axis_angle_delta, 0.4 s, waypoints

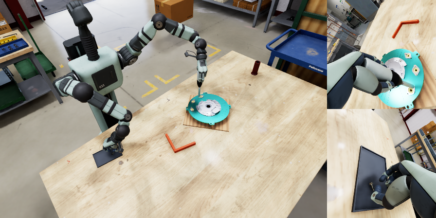R 430 -200 26, 0 -1 -100, -71 -71 0, 4, tips 14 27 91, 15 51 92, 5 37 62, -9 34 55. L 483 450 200, 1 -4 -100, -82 57 -3, 27, tips 12 -19 105, 19 -59 105, 5 -59 106, -9 -36 46. Base. Camera 1124 -329 983, -56 41 -72, 65 75 -7

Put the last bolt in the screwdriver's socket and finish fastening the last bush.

right gripper: 0.5; thumb: 0.0 0.0 0.0; index: 0.0 0.0 0.0; middle: 0.0 0.0 0.0; ring: 0.0 0.0 0.0
left position: 0.0 0.0 0.3; gripper: 1.1; thumb: 0.2 -3.0 -1.1; index: -0.1 1.5 -0.4; middle: 0.0 1.6 -0.6; ring: 0.0 0.0 0.0
base: 0.0 0.0 0.0
